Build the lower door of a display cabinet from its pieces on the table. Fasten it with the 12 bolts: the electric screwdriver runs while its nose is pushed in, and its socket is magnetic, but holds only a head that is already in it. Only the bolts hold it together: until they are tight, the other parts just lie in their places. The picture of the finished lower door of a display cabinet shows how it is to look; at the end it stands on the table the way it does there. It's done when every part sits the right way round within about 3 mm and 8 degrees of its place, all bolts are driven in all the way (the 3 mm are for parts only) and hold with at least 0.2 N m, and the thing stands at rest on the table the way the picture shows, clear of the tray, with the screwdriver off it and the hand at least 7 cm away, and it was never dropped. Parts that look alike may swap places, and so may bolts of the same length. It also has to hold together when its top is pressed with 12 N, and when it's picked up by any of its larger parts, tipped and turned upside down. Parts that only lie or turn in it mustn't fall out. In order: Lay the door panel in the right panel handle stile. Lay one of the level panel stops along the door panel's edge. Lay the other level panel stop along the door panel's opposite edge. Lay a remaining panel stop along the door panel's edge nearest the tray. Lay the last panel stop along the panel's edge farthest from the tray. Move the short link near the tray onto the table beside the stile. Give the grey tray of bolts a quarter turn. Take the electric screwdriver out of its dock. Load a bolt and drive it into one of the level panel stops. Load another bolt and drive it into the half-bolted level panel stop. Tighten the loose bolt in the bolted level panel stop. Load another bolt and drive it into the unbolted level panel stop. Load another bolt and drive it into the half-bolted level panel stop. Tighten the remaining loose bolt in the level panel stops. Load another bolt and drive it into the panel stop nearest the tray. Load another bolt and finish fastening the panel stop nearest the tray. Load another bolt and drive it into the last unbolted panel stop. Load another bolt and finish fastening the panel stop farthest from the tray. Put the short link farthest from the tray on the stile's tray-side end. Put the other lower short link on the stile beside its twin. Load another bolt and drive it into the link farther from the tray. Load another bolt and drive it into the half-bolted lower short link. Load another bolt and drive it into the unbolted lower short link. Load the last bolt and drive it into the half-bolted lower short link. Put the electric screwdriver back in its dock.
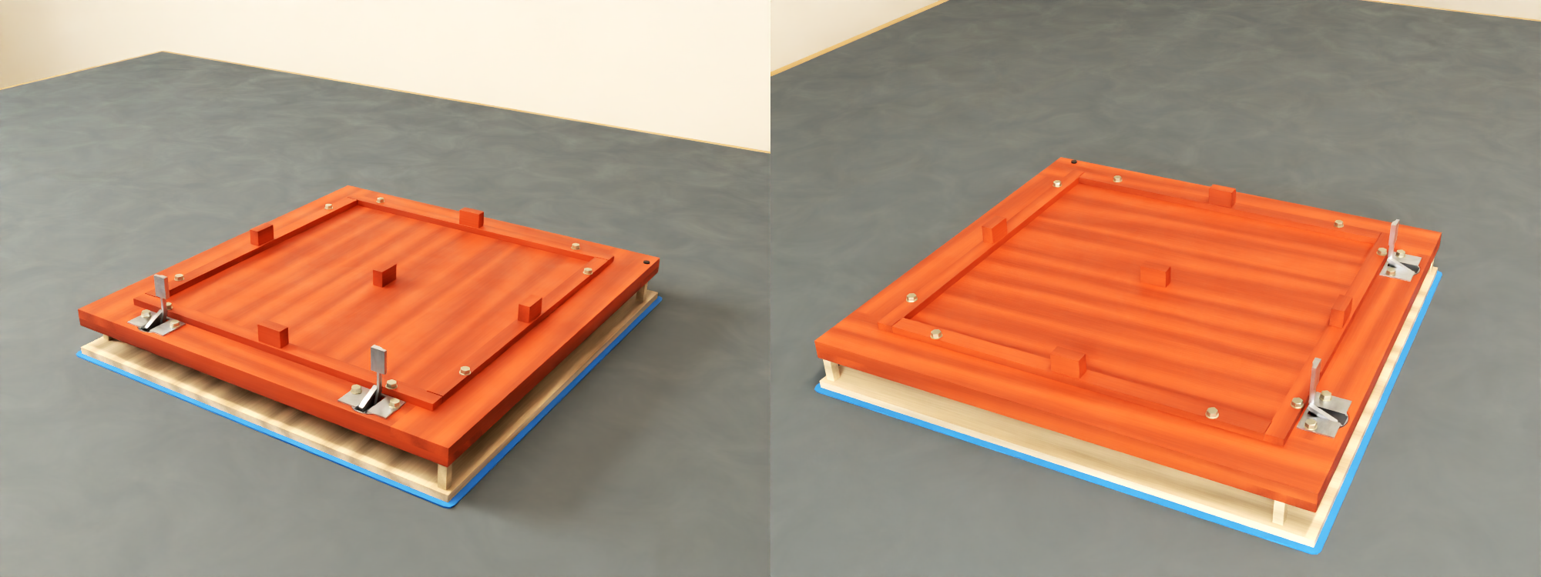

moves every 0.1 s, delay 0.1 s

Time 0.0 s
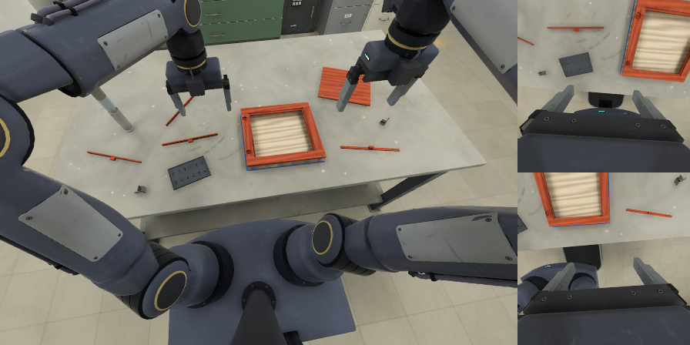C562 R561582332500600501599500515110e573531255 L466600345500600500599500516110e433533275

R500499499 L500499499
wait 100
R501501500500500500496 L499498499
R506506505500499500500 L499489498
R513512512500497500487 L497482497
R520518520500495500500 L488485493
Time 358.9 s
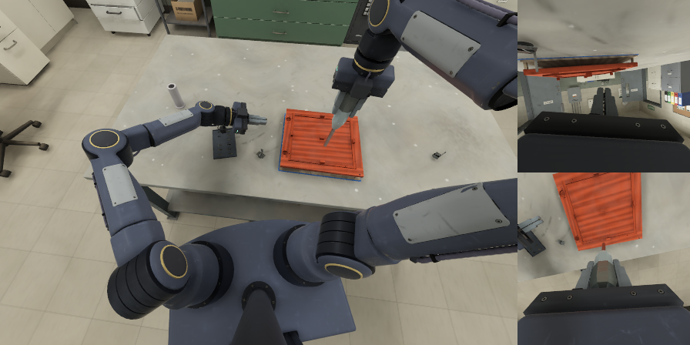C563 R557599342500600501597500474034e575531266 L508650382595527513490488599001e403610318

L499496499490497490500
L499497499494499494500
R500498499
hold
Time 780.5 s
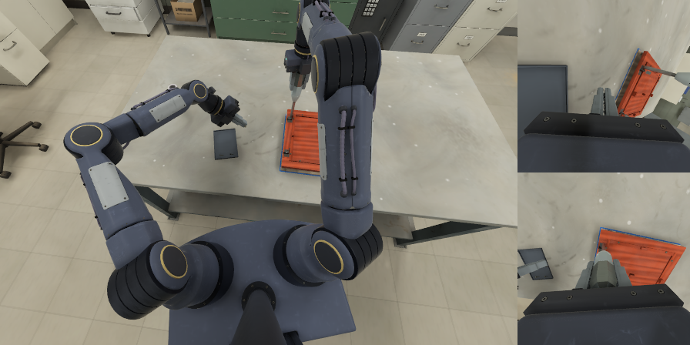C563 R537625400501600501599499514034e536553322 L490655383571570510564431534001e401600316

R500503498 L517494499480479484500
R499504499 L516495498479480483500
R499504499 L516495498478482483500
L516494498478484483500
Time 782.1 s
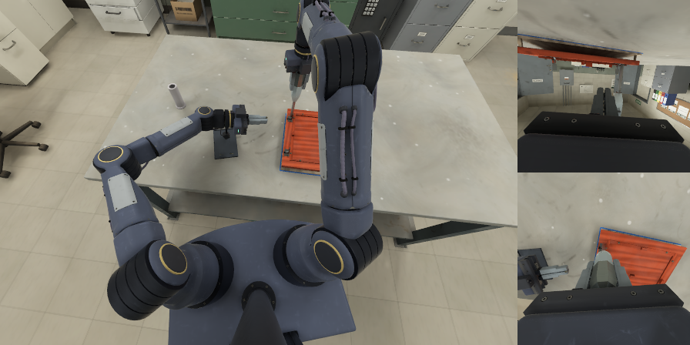C563 R537626400501600501599499514034e536553322 L509649382597519514486500599001e401622316

hold
hold
hold
hold
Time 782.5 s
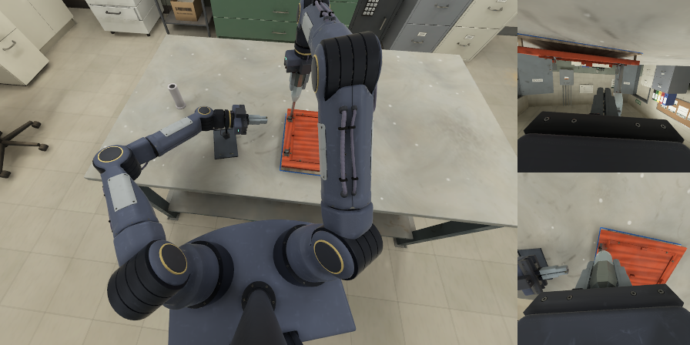C563 R537626399501600501599499514034e536553322 L509649382597518514486500599001e401622316

hold
hold
R500502499
R500500499
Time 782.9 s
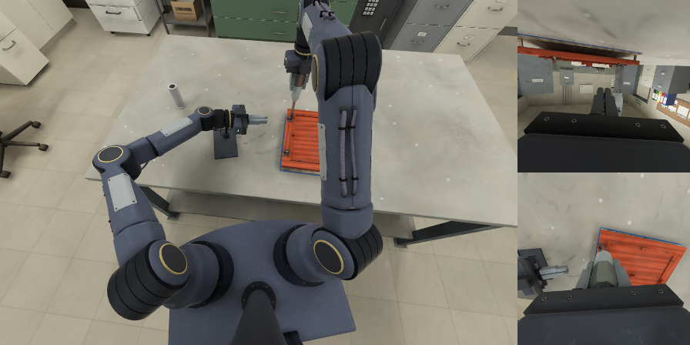C563 R537626399501600501599499514034e536553322 L509649382597518514486500599001e401622316

R500498499
R500498499
hold
hold
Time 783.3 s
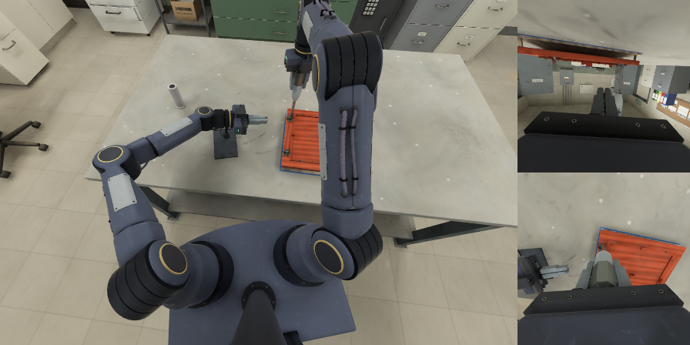C563 R537626399501600501599499514034e536553321 L509649382597519514486500599001e401622315

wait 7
R500502499
R500504499
R500505499
R500504499
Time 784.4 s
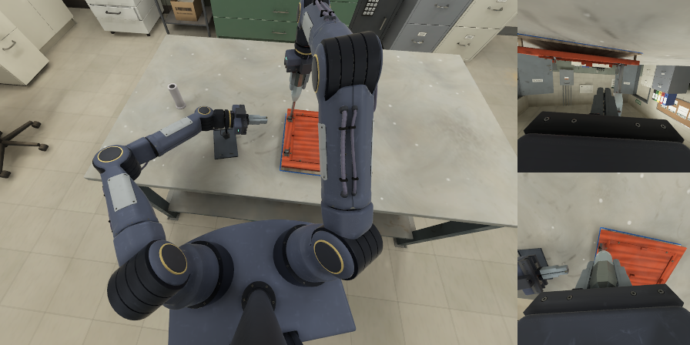C563 R537626399501600501599499515034e536553322 L509649382597519514486500599001e401622316

hold
hold
hold
hold
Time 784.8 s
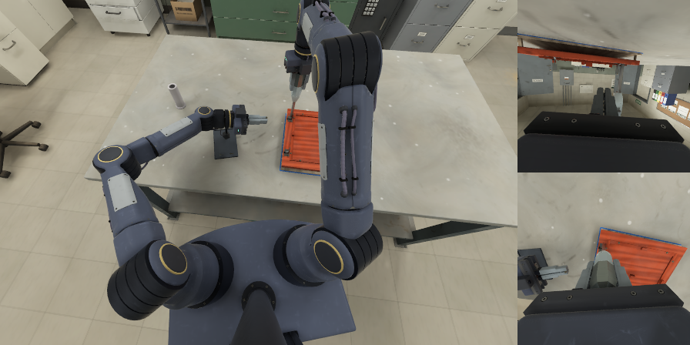C563 R537626399501600501599499514034e536553322 L509649382597518514486500599001e401622316

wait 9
R500501499
R500500499
R500498499
R500498499
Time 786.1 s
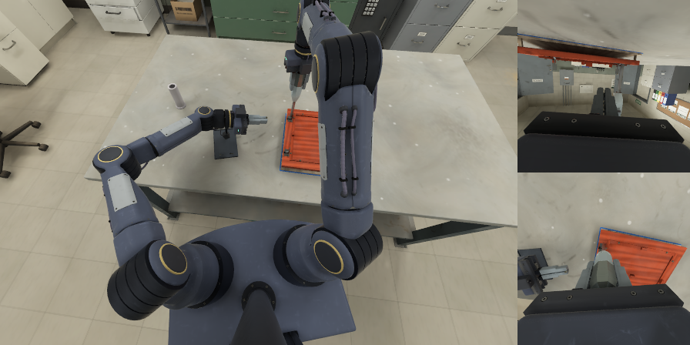C563 R537626399501600501599499514034e536553322 L509649382597519514486500599001e401622316

R500498498
hold
hold
hold
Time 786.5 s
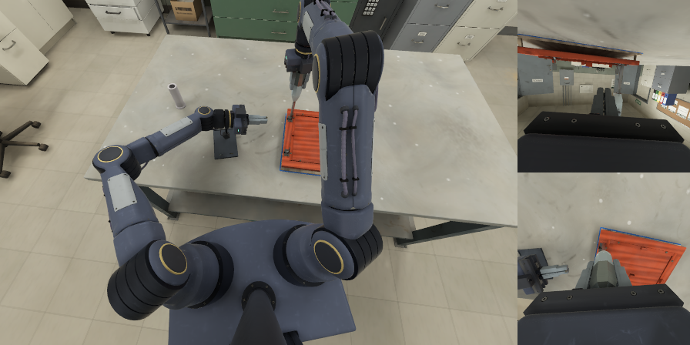C563 R537626399501600501599499514034e536552321 L509649382597519514486500599001e401622315

hold
hold
hold
hold
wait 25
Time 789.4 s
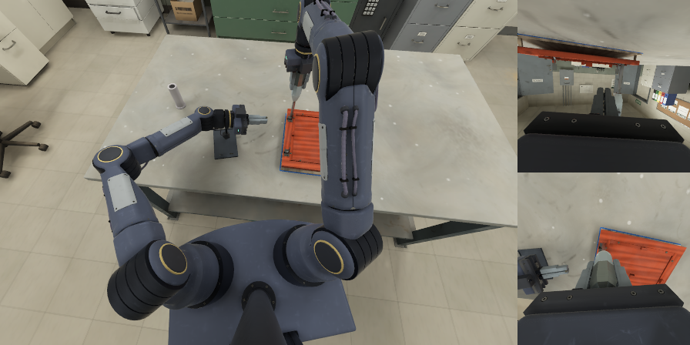C563 R537626399501600501599499514034e536552321 L509649382597519514486500599001e401622315

hold
R500497499
R500489499
R499477499
R499465498
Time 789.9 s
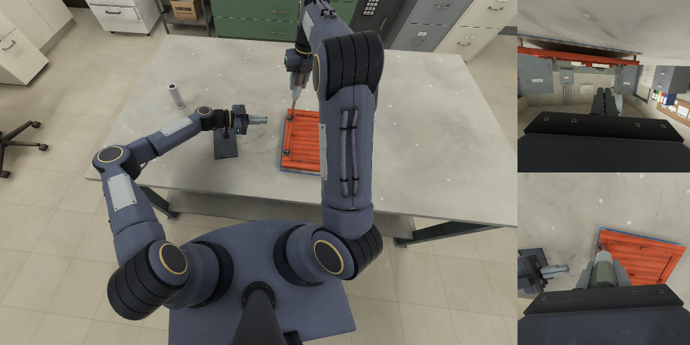C563 R537621399500600501599500514034e536552320 L509649382597519514486500599001e401622315

R499462498
R496459496
R490463493
R479472487
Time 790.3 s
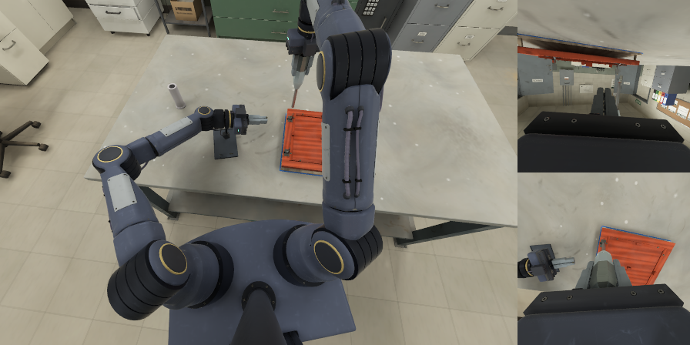C563 R535607398500600501599500514034e537550318 L509649382597519514486500599001e401622315

R470483481
R462489476
R460492475
R461494476e482492483
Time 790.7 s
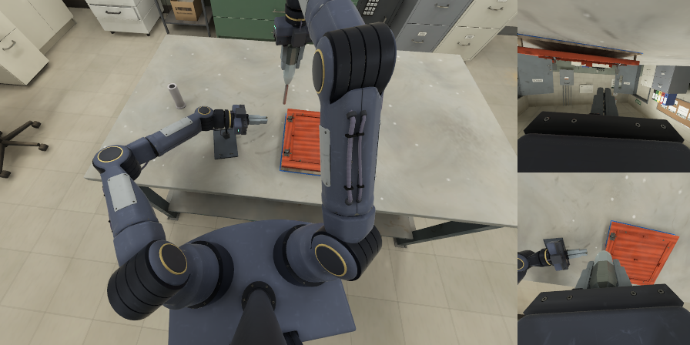C563 R521600390500600501599499514034e532544311 L509649382597518514486500599001e401622315

R466495479
R475496484
R485497489
hold
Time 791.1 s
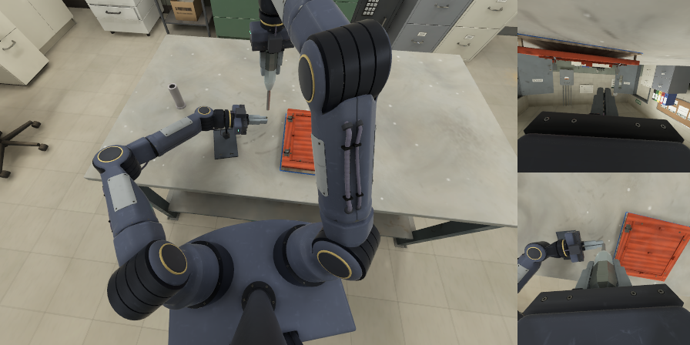C563 R508599383500600501599499514034e527542305 L509649382597518514486500599001e402622315

R498498498
hold
hold
hold
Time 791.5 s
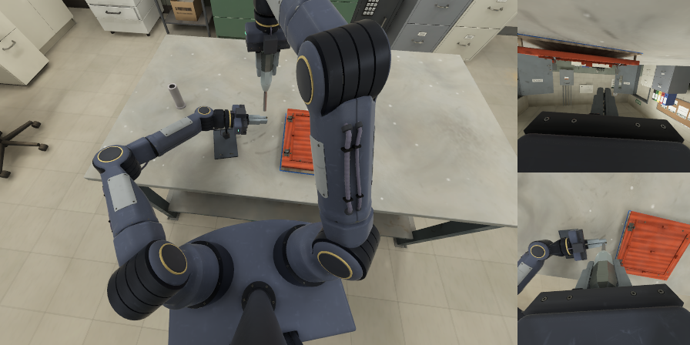C563 R507599382500600501599500514034e527542305 L509649382597518514486500599001e401622315

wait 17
R501500498
R504507497
R507514497
R506516498
R503513498
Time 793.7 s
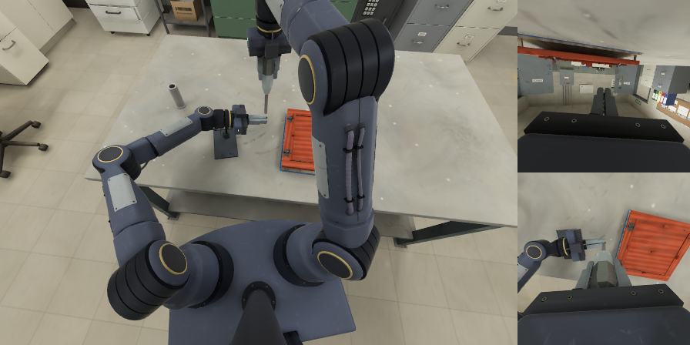C563 R509605381500600501599500514034e527541305 L509649382597518514486500599001e401622315

R501508498
R501503498
R501500499
R501500500
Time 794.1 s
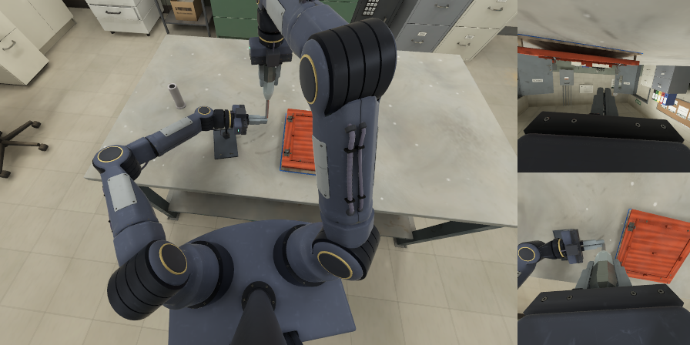C563 R509607381500600501599500514034e528541304 L509649382597519514486500599001e401622315

R500500501
R499500500
R499501499
R500502498
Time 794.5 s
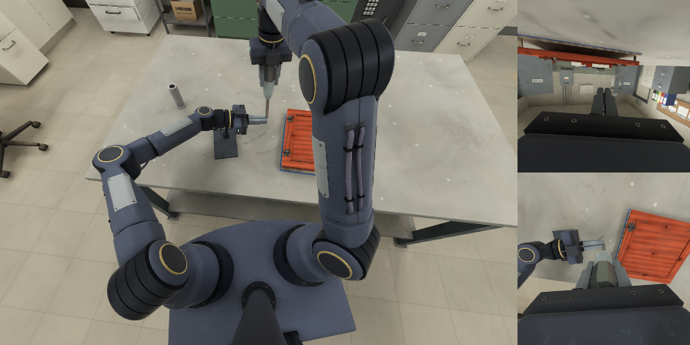C563 R509608382500600501599499514034e527541305 L509649382597519514486500599001e401622315

R501504498
R501505498 L501497499500500499500
L501497499501500496500
R500503499 L502496499501500493500
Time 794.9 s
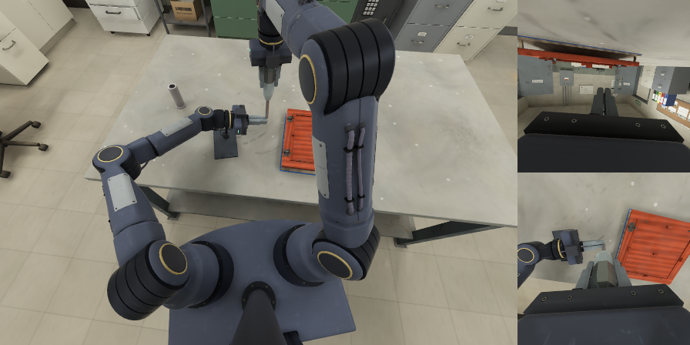C563 R509609382500600501599500514034e527541305 L509649382597518514486500599001e401623315

L501496499501500491500e502527495
L501497499501500491500
L501497499502499491500
L502497500502499492500
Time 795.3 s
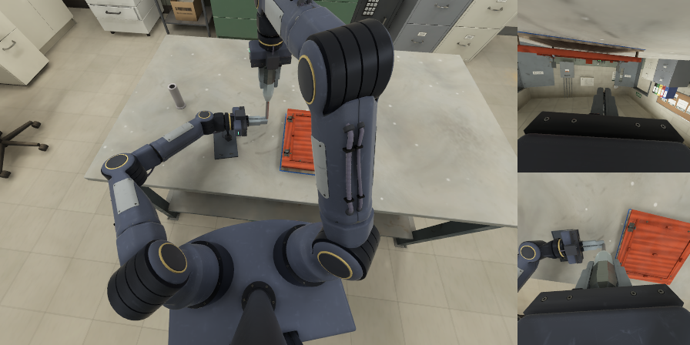C563 R509609382501600501599499514034e527541305 L510649382599505514486500599001e402634313

R500502499
hold
R500500498 L501497499500500499500
R500498498
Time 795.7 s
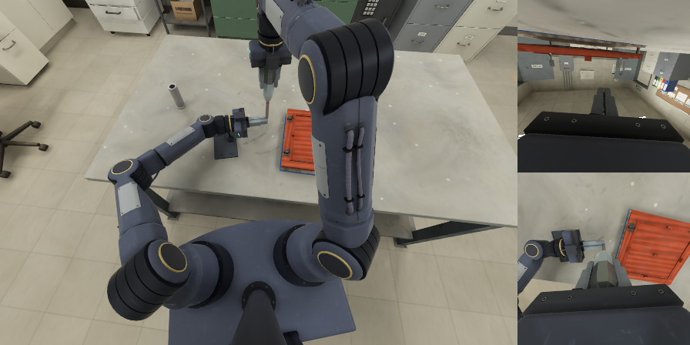C563 R509609382501600501599499514034e527541305 L510649382599502514486500599001e403636313

R500497498
R500498499
R500499499 L500499499
hold
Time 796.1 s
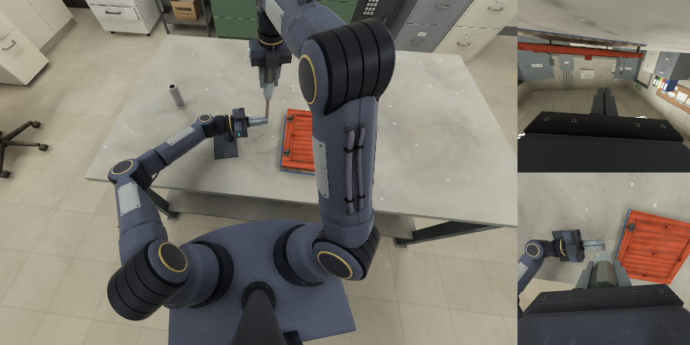C563 R509609382501600501599499514034e527541305 L510649382599501514486500599001e403636313

hold
hold
hold
hold
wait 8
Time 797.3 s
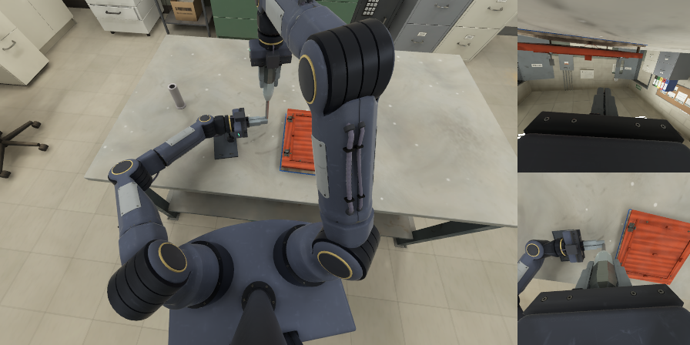C563 R509609382500600501599499514034e527541305 L510649382599501514486501599001e403636313

hold
hold
hold
L501499499500500500514
L501499499500500500510
R500498498
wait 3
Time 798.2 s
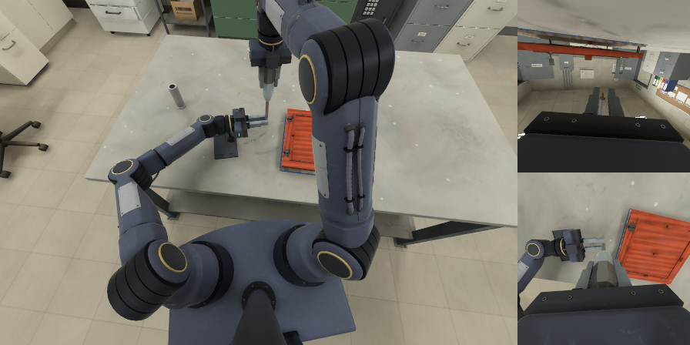C563 R509609382500600501599500514034e527541305 L510649382599501514486501599011e403636313

L500500499
hold
R501498499
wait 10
R500496499
R500493499
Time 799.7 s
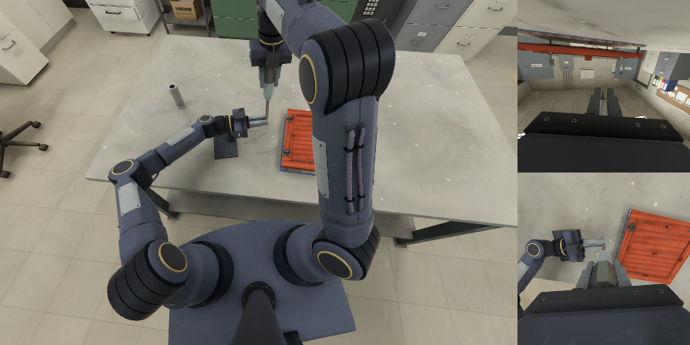C563 R509609382500600501599500514034e527541305 L510649382599501514486501599011e403637313

R501490499
R503488499
R507488500
R510490500
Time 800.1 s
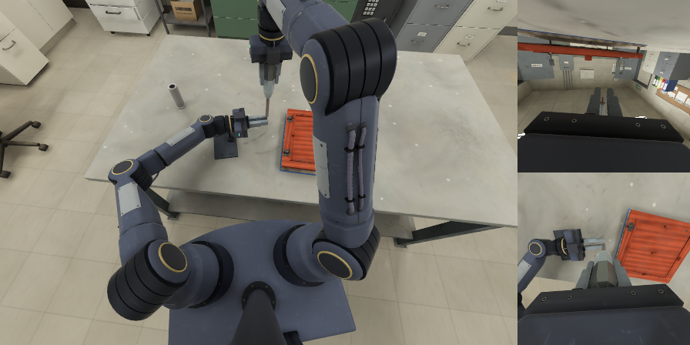C563 R510605382500600501599500514034e528541305 L510649382599501514486501599011e403637313

R512493500
R511496500
hold
R502498499
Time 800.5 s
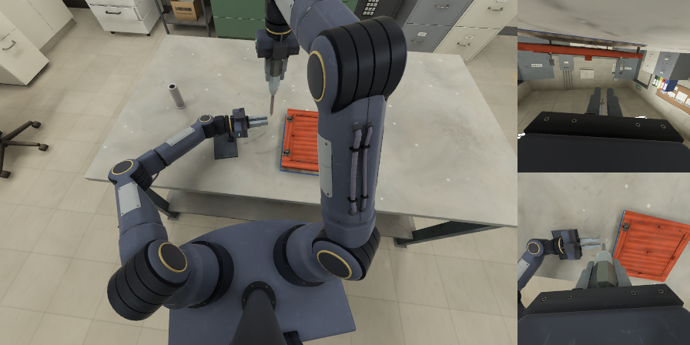C563 R514603382500600501599500514034e530540305 L510649382599501514486501599011e403637313

hold
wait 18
R504499500 L497499498501500500500
R512501505 L489500497503500502500
R521504510 L484501495508501506500
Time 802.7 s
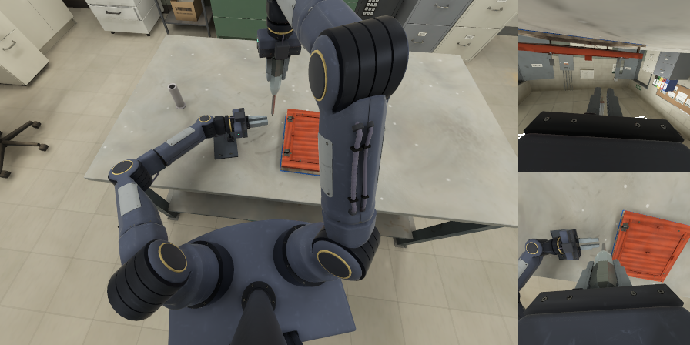C563 R516603383500600501599500514034e531541306 L509649381599501514486499599011e402636312

R530506515 L485502493517502512500
R536507518 L488503492524502516500
R535509517 L490504492527504518500
R528512513 L489505491527506520500
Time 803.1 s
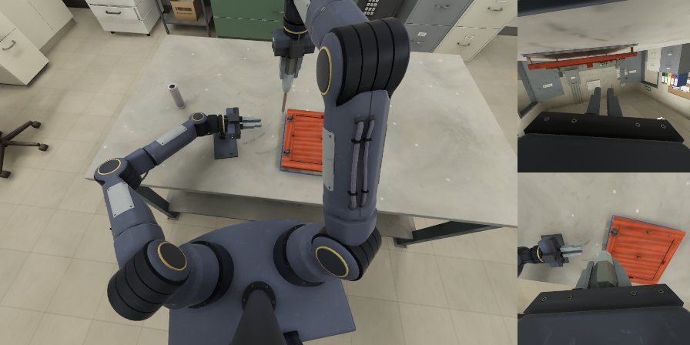C563 R531608391500600501599500514034e536544312 L502651378597519514493464593011e396627310

R517515507 L488505491527508520500e491476498
R508517503e497506507 L488504490527510519503
R503517500 L487504490526511519500
R500512499 L486504491526513519500
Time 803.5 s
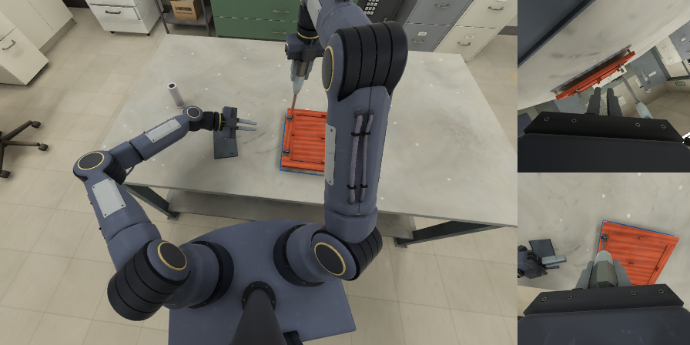C563 R536614393500600501599500514034e536546315 L497653375591538513516435574011e392616309

R500505498 L487505491524514519500
L487504490524516519496
L487504490523518519500e501478500
L487504491522519519495
